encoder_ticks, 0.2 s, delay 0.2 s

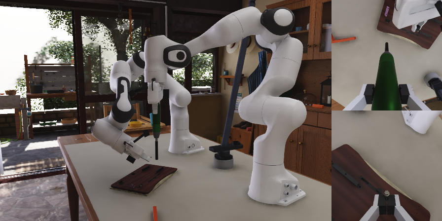R joints -17 47 49 117 17 62 24, 414 0 100, -74 43 -53, 26 89 36, 2. L joints -13 -28 43 139 20 64 -14, 424 125 336, 1 0 -100, -50 -87 0, 33. Camera 863 1145 487, -42 -90 -14, -90 43 -1
1856,2584,2607,3382,2247,2758,2322,2,1895,1734,2533,3625,2277,2772,1893,33

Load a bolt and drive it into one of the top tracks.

1849,2620,2565,3325,2291,2878,2437,0,1892,1796,2651,3534,2270,2778,2026,0
